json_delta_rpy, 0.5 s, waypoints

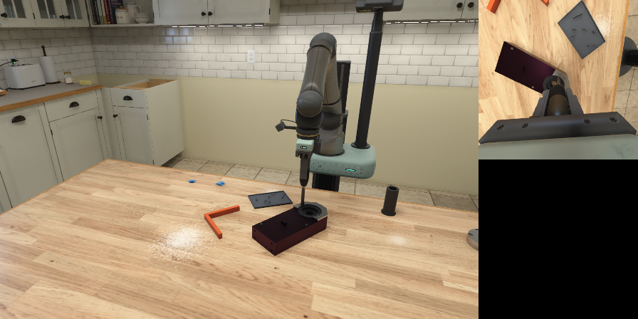R 582 -28 176, 0 -1 -100, -100 1 0, 30. Base. Camera 1518 95 608, -87 -32 -38, -34 94 -2

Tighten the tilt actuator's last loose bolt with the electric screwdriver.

{"arm": {"position": {"x": 0.2, "y": 0.0, "z": -5.0}, "rotation": {"roll": 0.1, "pitch": 0.2, "yaw": 0.0}, "grip": 0.00}, "base": {"forward": 0.0, "left": -0.1, "turn_left": 0.0}}
